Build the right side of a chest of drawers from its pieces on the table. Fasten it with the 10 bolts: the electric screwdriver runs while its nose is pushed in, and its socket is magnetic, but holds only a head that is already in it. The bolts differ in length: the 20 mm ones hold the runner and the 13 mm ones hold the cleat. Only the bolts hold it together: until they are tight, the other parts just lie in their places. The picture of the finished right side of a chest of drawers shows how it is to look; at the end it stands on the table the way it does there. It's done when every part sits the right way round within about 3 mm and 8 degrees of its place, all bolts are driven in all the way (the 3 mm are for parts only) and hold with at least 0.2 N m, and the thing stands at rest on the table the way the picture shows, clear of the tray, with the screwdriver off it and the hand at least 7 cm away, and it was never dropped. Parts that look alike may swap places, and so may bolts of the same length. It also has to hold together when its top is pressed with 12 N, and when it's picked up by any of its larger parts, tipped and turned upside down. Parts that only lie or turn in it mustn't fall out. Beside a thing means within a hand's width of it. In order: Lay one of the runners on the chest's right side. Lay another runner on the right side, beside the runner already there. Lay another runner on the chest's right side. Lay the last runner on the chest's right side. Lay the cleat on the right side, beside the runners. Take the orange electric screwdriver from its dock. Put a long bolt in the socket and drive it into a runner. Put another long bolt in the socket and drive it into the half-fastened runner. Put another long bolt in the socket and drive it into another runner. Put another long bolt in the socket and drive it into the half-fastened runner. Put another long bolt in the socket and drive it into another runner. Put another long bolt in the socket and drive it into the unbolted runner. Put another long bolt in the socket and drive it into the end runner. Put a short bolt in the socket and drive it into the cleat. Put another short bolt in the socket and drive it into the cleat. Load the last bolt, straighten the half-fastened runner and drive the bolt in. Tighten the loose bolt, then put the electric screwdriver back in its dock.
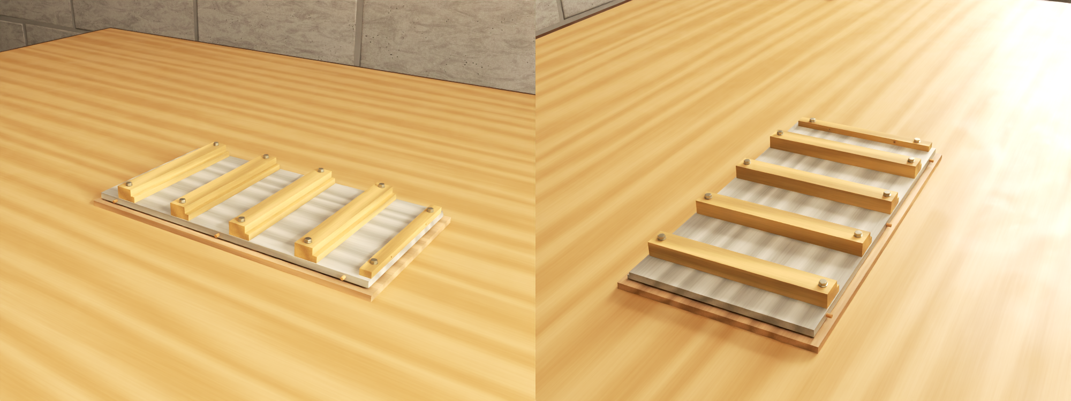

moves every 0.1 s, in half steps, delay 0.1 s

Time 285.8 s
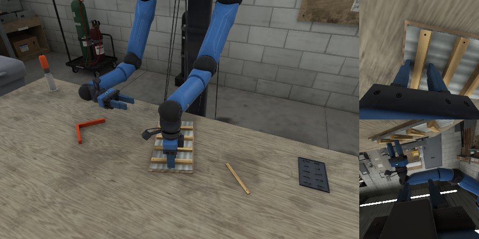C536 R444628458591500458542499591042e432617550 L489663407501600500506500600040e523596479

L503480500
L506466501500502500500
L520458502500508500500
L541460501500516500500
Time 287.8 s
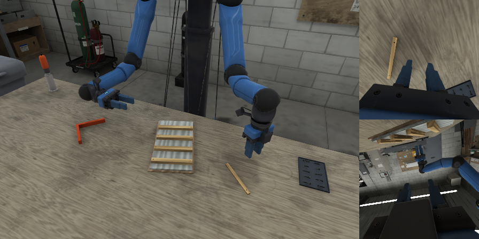C536 R444628458591500458542499591042e432617550 L566650406500600500590500544034e559607483

L524498501500510500500
L508498501
hold
hold
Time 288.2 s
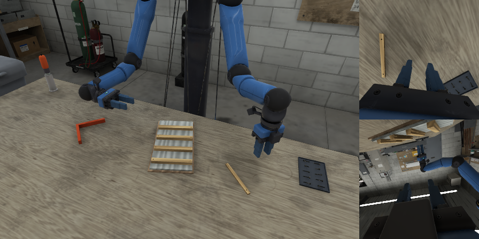C536 R444628458591500458542499591042e432617550 L573650406500600500594500535034e562607483

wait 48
L500500500500500500494
L493500495
L481502489
L464508477500500500504
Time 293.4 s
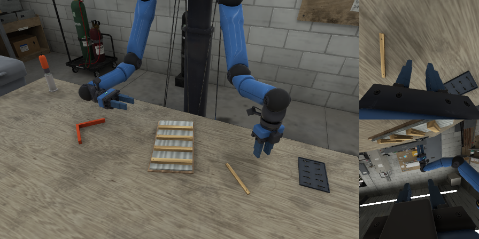C536 R444628458591500458542499591042e432617550 L572650405500600500593500536034e561606483

L447514465
L438514460
L435514457
L440518458
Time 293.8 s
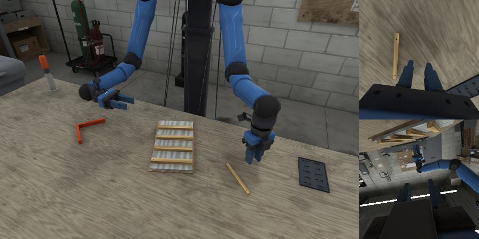C536 R444628458591501458542499591042e432617550 L562653398500600501593499536028e557602477

L446524464
L463530476
L479534486
L492532493
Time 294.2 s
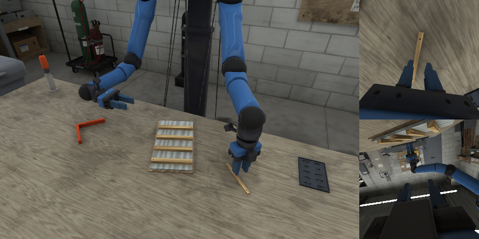C536 R444628458591500458542499591042e432617550 L550659391500600501593499536028e552593470

L499526496
L502518499
L501512502
hold
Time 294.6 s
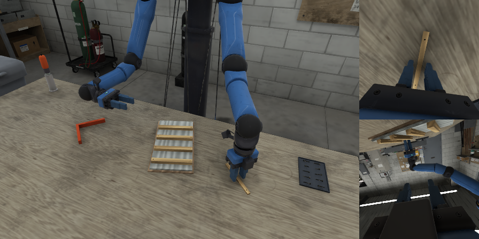C536 R444628458591500458542499591042e432617550 L549665390500600500593500535028e551590468

hold
L500500500
L500500500500500500472
hold
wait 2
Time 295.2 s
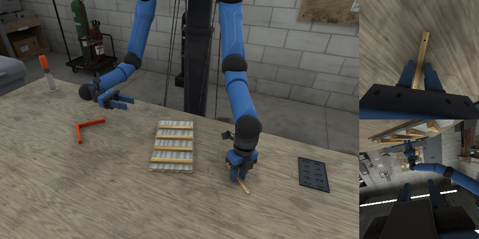C536 R444628458591500458542499591042e432617550 L549666390500600500593500535027e551590468

hold
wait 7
R500498500 L500498500
R500490500e499490498 L500490500e498492501
R500478500e499478498 L500478500e498480501
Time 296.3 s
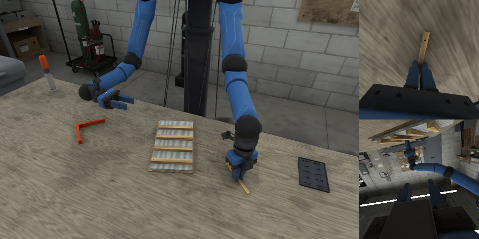C536 R444628458591500458542499591042e432617550 L549666390500600500593500535010e551590468

R501466502e500464500 L498466501e500466500
R501456502e500454500 L500454503e500454500
R501446502e499444498 L501446502e500444500
R500440503e499436498 L501440502e500438500
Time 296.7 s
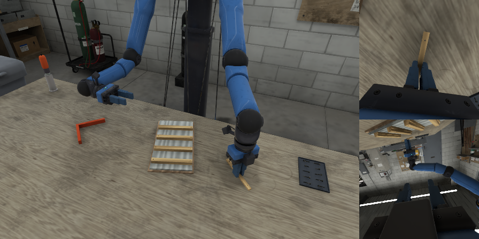C536 R444621458591500458542499591042e432610550 L549658390500600500593500535010e551584468

R500436500e500426500 L500434500e498428501
R500434500e500416500 L498432501e500420503
R501432502e500408500 L500434503e499414506
R500436503e501402502 L501438504e501412507
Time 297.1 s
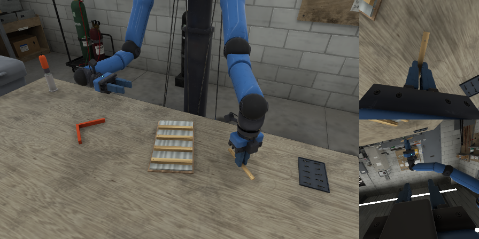C536 R444607457591501459541499591042e432600550 L549644389500600502593499535010e551572467

R502444503e501398502 L502442506e500410510
R502452503e501400502 L501450507e500414510
R502464503e501406502 L499462506e499422511
R500476503e501418502 L499474506e499434511
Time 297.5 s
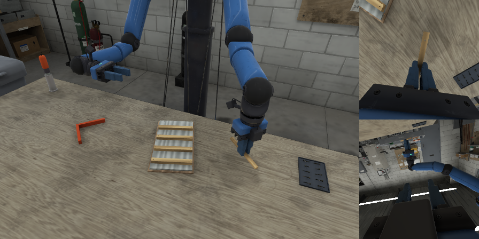C536 R444594458591501460540499591042e432590550 L549632389500600503593499535010e551561466

R500488503e501436502 L499488506e500452510
R501496502e501456502 L501496504e500468510
hold
hold
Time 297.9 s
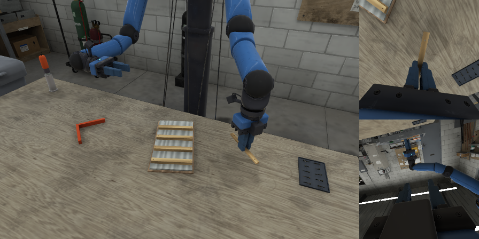C536 R444591458591500458542499591042e432580550 L549628390500600501594499535010e551553468

hold
hold
hold
hold
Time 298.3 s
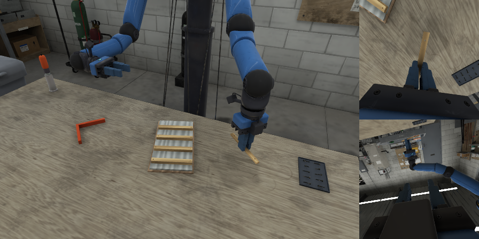C536 R444591458591500458542499591042e432580550 L549628390500600500593500535010e551553468

hold
hold
hold
hold
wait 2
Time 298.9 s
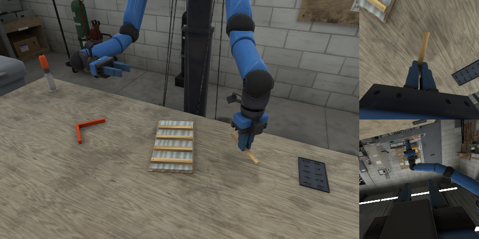C536 R444591458591500458542499591042e432580550 L549628390500600500593500535010e551553468

hold
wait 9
L496502508500504500500
L489506519500512500500
L477510536500524500500
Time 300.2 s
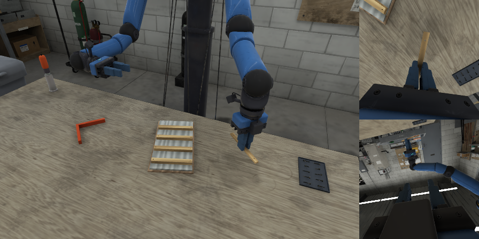C536 R444591458591500458542499591042e432580550 L549629391500600500594500533010e551554469

L466514554500536500500
L459518570500546500500
L452522578500552500500
L449524583500556500500
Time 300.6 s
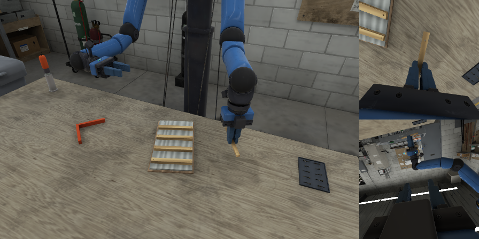C536 R444591458591500458542499591042e432580550 L541632404500600500600500504010e548568481

L447526585502558499500
L444524584502556499500
L443522586501556502500
L444522584501556502500
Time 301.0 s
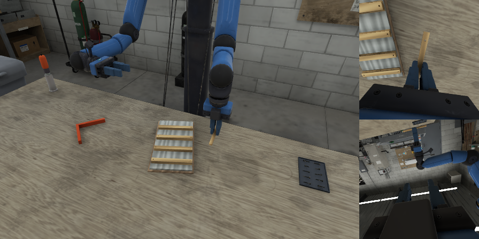C536 R444591458591500458542499591042e432580550 L528637423501600500592499461010e545580499

L447522582500556500500
L447524582500558500500
L444528582501556502500
L443526580501556502500
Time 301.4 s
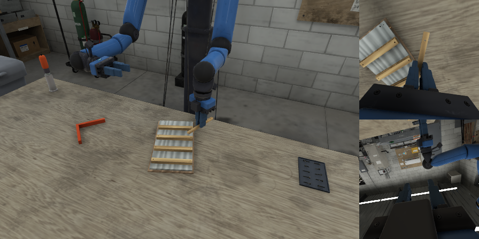C536 R444591458591500458542499591042e432580550 L516643441501600500566499425010e543586515

L443522580500556500500
L446522583500556500500
L447522585501556502500
L454520577501550502500
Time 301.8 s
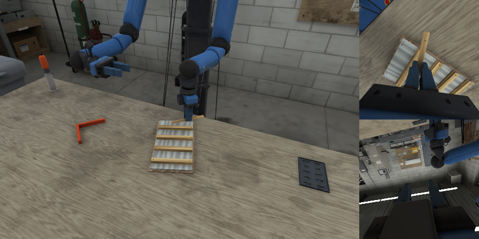C536 R444591458591500458542499591042e432580550 L504648460501600500527499404010e544589527

L462520565502544499500
L472516545500532500500
L481508528501520502500
L491504515501510502500
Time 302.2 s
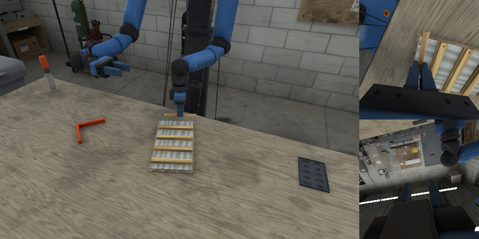C536 R444591458591500458542499591042e432580550 L496652472501600500498500400010e546590534

hold
hold
L500498500500500500500
hold
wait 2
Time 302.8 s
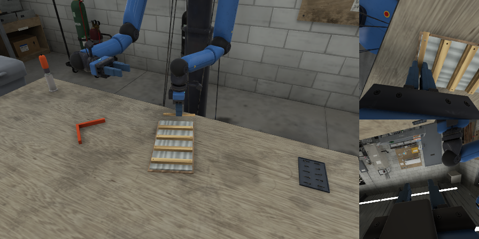C536 R444591458591500458542499591042e432580550 L495652473500600500495500400010e547590535

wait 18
L498504501
L493510501
L488518501
L484530502500502500500
L486532501
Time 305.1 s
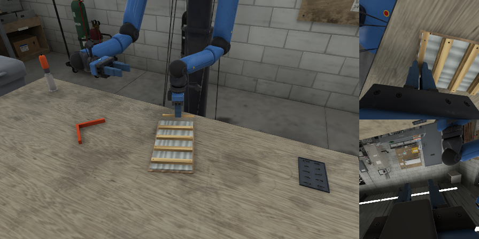C536 R444591458591500458542499591042e432580550 L494655474501600500495500400010e546590534

L493528501
L497520500
L500514500
L500508500
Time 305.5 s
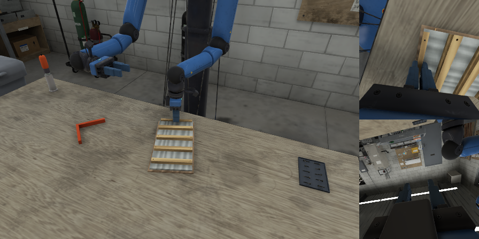C536 R444591458591500458542499591042e432580550 L492661474501600500494500400010e545590533

L501508502
L501510502
L501512502
hold
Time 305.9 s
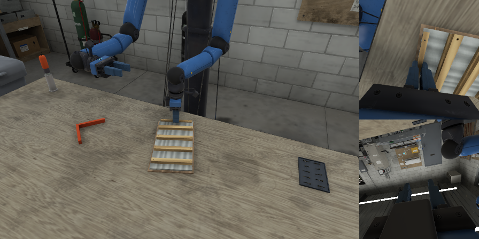C536 R444591458591500458542500591042e432580550 L492661474500600500494500400010e544590533

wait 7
L503510500
L503506500
hold
L503504500
L504504499
hold
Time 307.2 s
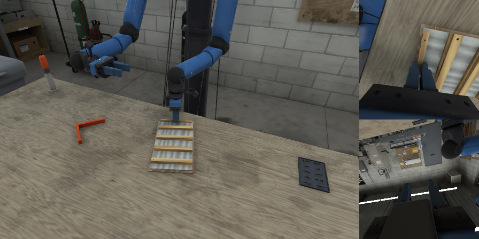C536 R444591458591500458542500591042e432580550 L492661474500600500494500400010e544590533

L506506501
hold
L503504500
hold
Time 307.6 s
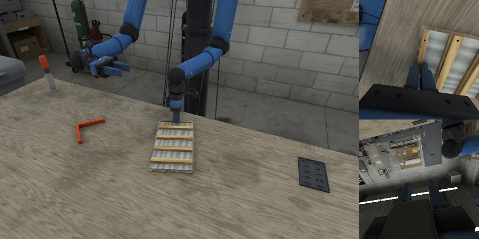C536 R444591458591500458542499591042e432580550 L492662474500600500494500400010e545590533

L500506500
hold
hold
hold
hold
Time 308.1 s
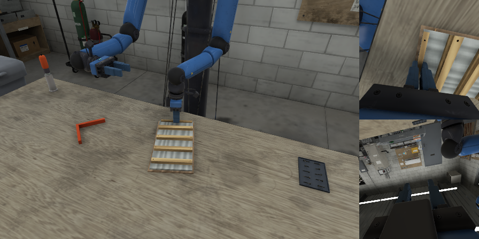C536 R444591458591500458542500591042e432580550 L492662474500600500494500400010e545590533

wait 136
L500504500
L500502500
L501500502
hold
L501500502500500500516
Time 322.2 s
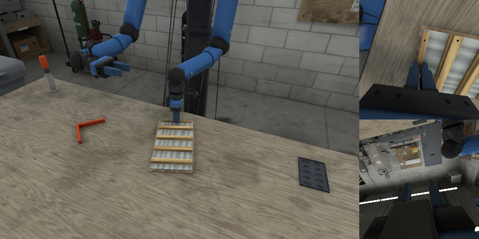C536 R444591458591500458542499591042e432580550 L492662474500600500494500400010e545590533

hold
hold
hold
hold
hold
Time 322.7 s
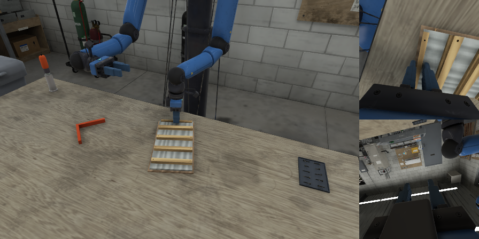C536 R444591458591500458542499591042e432580550 L493662474500600500494500400025e545590533

R497502505500500503522 L500496500
R487504513499500506500 L500492500
R473508524500502513500 L500484500
R457514536499502521500 L500474500
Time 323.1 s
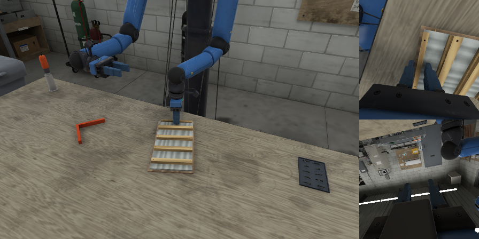C536 R442591459591502458542500591043e432580551 L493661474500600500494500400026e545590533

R443520550499502528500 L500466500
R430524560502504534500 L501464502
R424526562501504537500 L500468500
R423528560501502537500 L498474501
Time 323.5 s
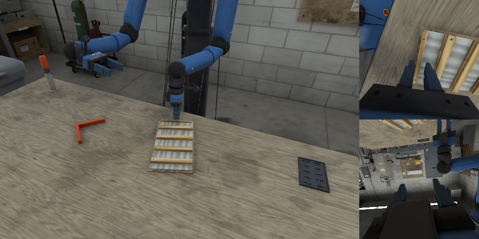C536 R430596469587521456543509590064e430582557 L493654474500600500494500400026e546590534

R423526558501502537500 L499484498
R422524559500502538500
R420524557501504540500 L500498500
R418524554502504542500
